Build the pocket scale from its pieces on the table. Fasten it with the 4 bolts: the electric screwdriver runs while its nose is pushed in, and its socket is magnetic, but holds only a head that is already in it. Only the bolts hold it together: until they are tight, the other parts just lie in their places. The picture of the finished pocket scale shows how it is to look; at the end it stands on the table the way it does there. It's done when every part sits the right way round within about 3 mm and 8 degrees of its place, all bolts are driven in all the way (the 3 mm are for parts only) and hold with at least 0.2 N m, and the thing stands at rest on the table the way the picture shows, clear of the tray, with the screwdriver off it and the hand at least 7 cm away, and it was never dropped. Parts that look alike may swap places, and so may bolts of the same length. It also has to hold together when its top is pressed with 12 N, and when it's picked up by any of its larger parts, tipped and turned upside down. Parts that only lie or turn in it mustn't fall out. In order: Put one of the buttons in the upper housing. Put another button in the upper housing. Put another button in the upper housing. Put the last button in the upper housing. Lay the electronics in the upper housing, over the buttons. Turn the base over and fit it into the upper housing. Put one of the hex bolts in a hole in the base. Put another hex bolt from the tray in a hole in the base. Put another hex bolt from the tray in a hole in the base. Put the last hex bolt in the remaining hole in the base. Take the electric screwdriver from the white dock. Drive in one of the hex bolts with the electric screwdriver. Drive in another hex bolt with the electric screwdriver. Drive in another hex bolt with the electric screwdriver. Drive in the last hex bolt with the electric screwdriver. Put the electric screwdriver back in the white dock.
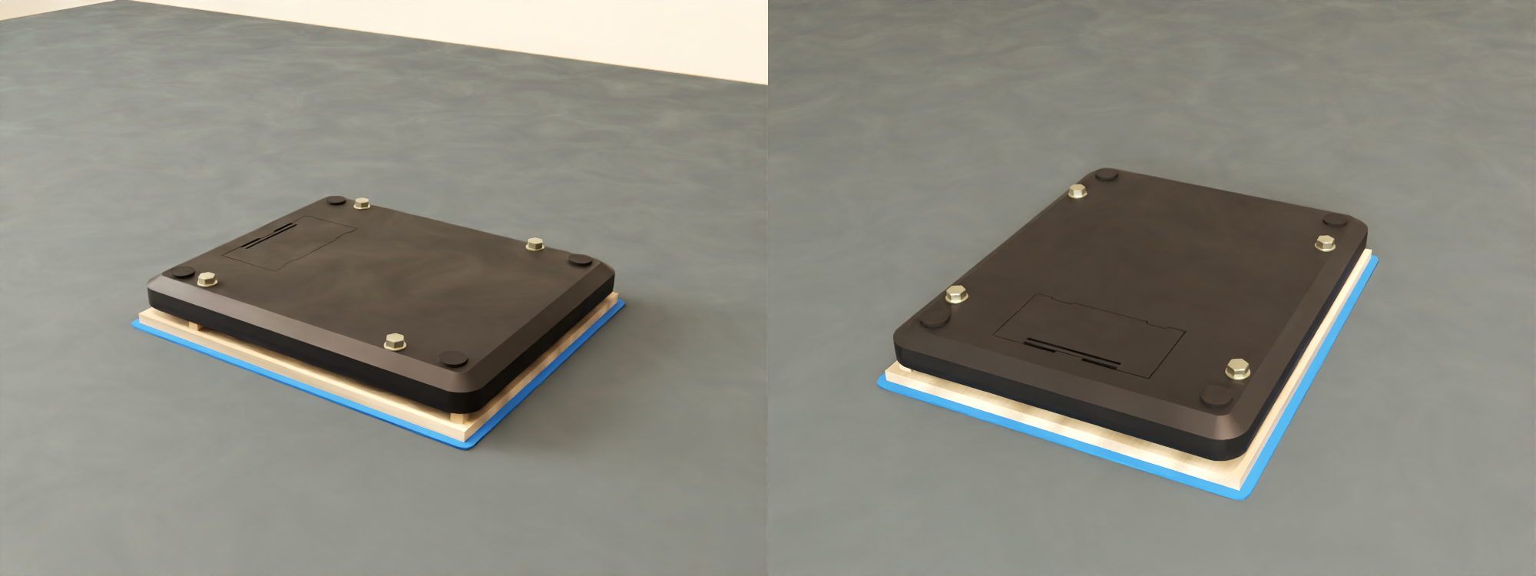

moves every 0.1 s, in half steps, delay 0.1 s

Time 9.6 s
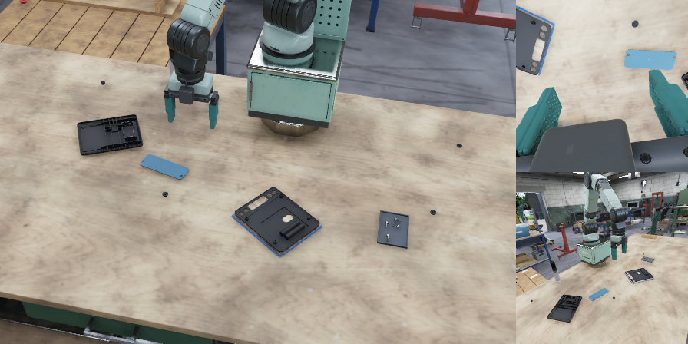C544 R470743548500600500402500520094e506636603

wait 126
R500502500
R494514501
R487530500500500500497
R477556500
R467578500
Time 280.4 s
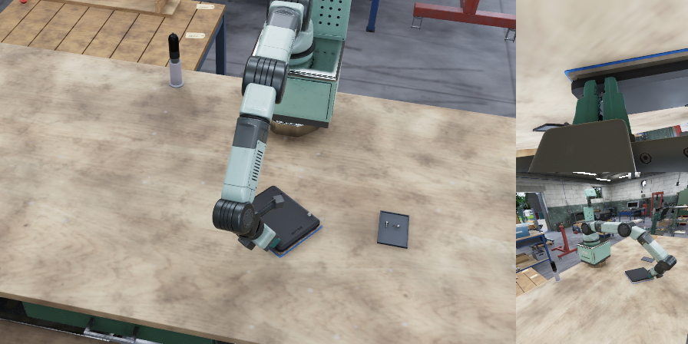C544 R521804506542582539432500574008e513712550

hold
R497504500
R499504502
hold
R500504503
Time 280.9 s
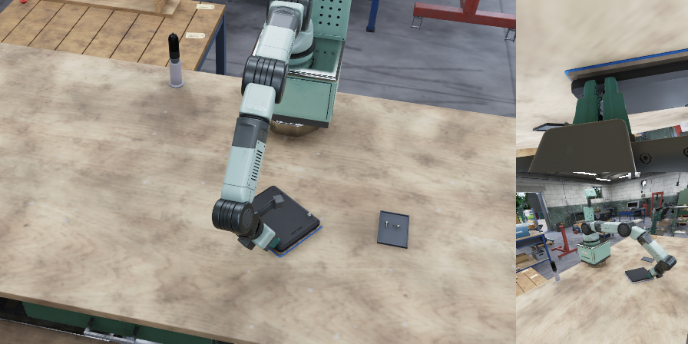C544 R521804506542582538433500574008e513712550

hold
R502504501
R502504501500500500500
hold
R500504500
hold
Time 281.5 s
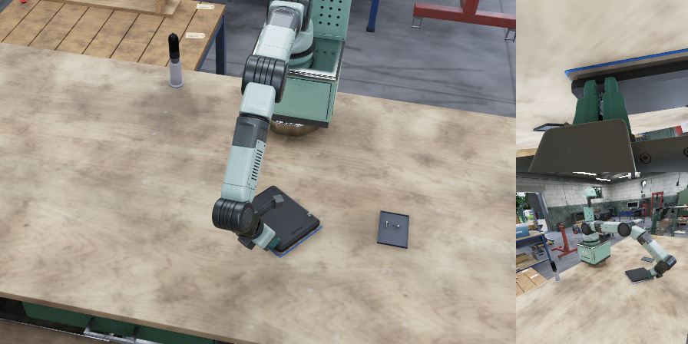C544 R521804506542582538433500574008e513711550

hold
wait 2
Re488500503
hold
R502504501
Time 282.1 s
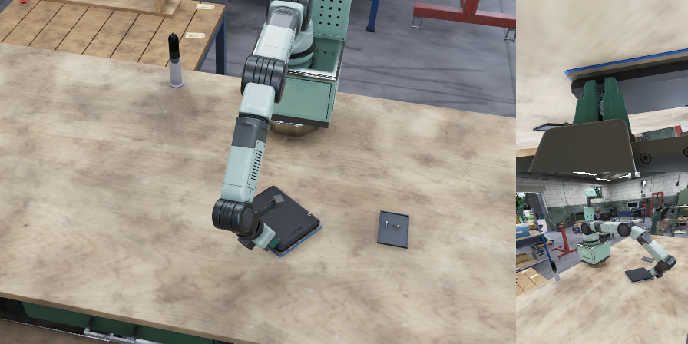C544 R521804506542582538433500574008e512712550

R503504502
hold
R504504501
hold
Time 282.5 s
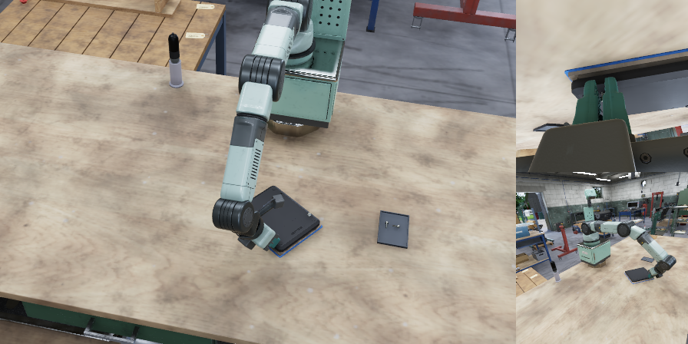C544 R521804506542582538433500574008e511711551

R506504499
R504504498
R502504497
hold
R501504496
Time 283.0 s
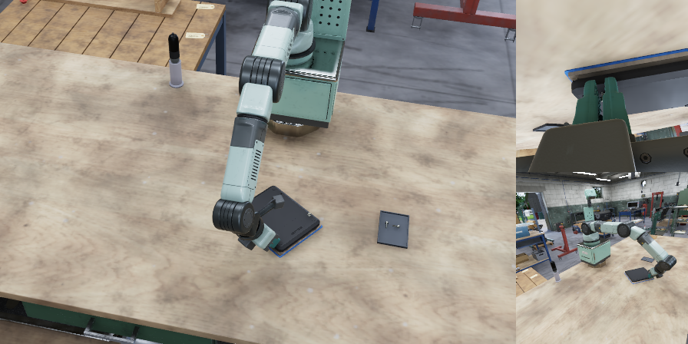C544 R521804506542582539432500574008e512712551

hold
R498504496
R497504498
hold
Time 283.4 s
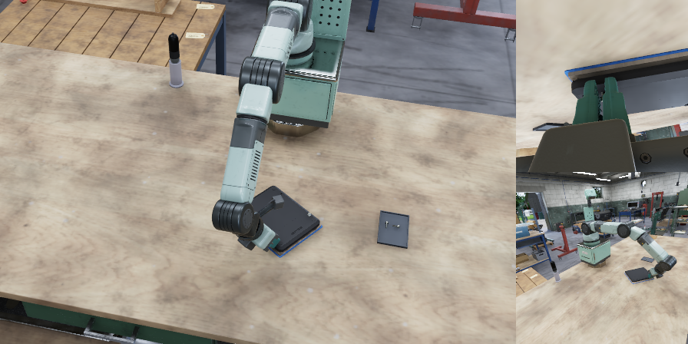C544 R521804506542582539432500574008e511713551

R496504499
R497504500
R496504502
R498504503
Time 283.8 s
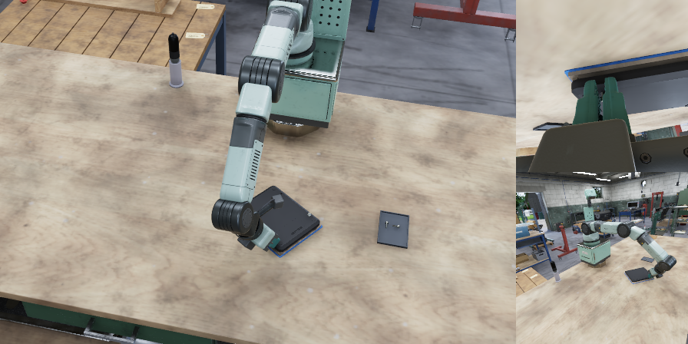C544 R521804506543582539433500574008e511712551

hold
R499504504
hold
R502504504
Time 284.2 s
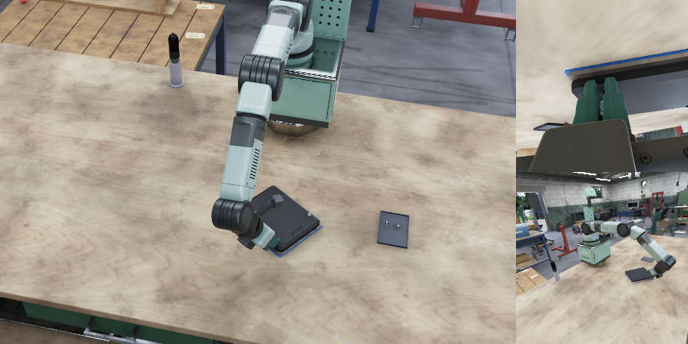C544 R521804506543582538433501574008e511711551

hold
R505504504
R503504502
R502504501
R500504500
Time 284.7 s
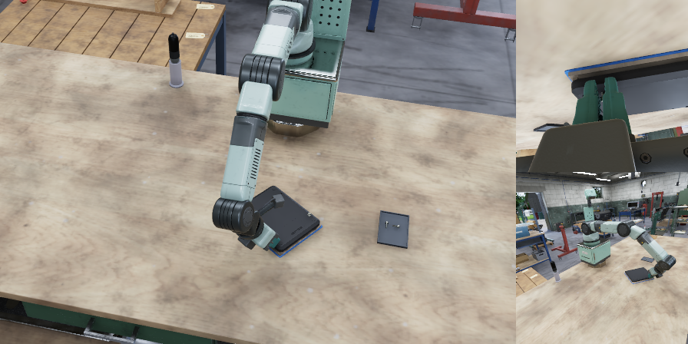C544 R521804506542582538433500574008e511711551

hold
hold
hold
Re492500501
hold
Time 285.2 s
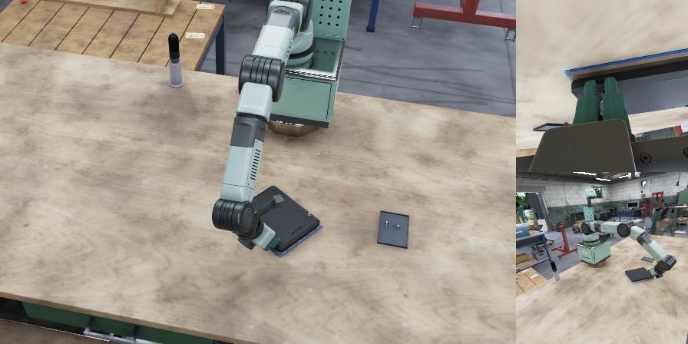C544 R521804506542582538433500574008e511712551

hold
R502504501
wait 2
R503504500
hold
R501504498
hold
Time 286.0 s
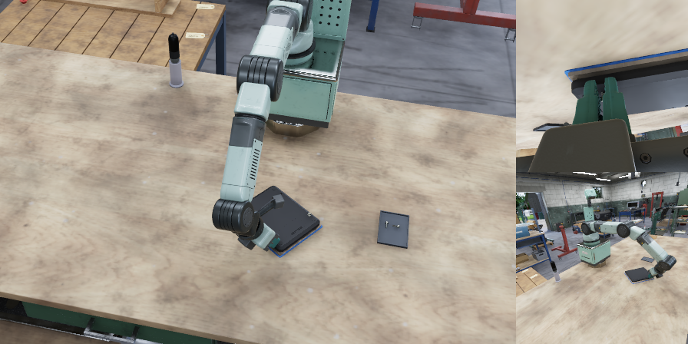C544 R521804506542582538433500574008e510712551

R500504500
hold
R499504502
hold
R500504503
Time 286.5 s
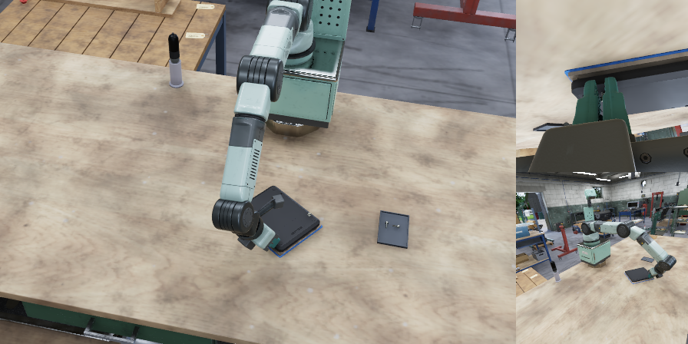C544 R521804506542582538433500574008e510712551

R502504501
hold
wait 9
R503504502
R506504502
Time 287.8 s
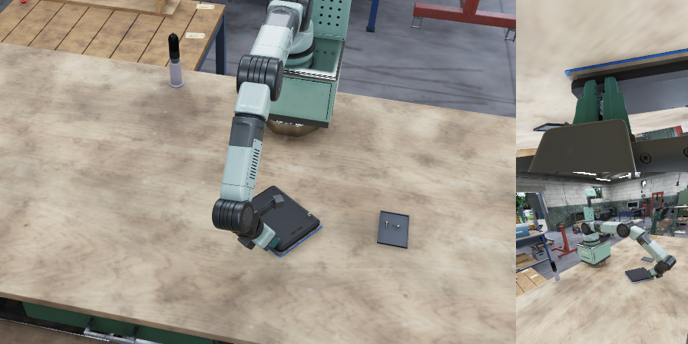C544 R521804506542582538433500574008e510711551

hold
R507504500
R506504499
R507504498
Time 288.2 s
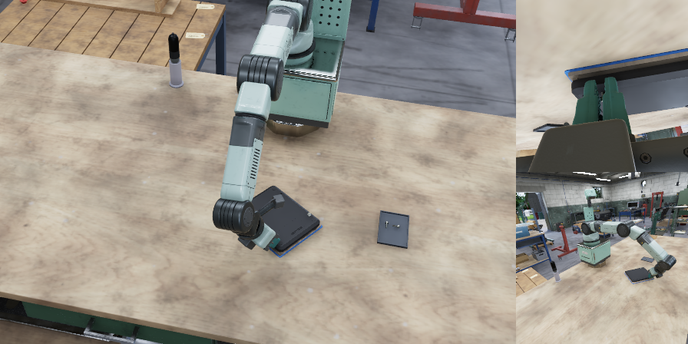C544 R521804506542582538433500574008e510711551

hold
R505504496
R504504495
hold
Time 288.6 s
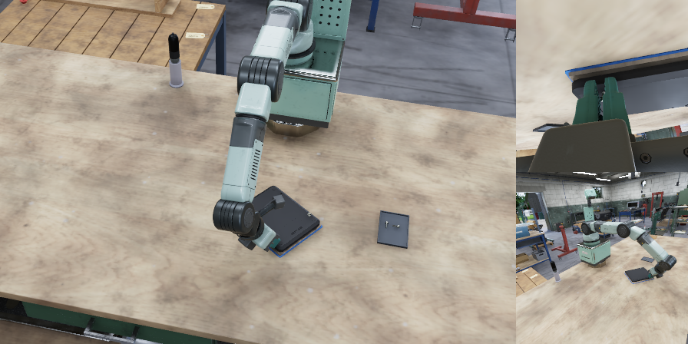C544 R522804506542582539432500574008e511712551

R501504496
hold
R498504496
hold
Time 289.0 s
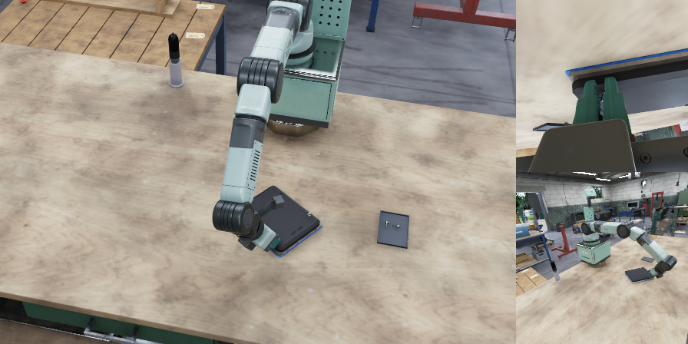C544 R522804506542582539432500574008e511713551

R497504498
R496504499
hold
R494504501
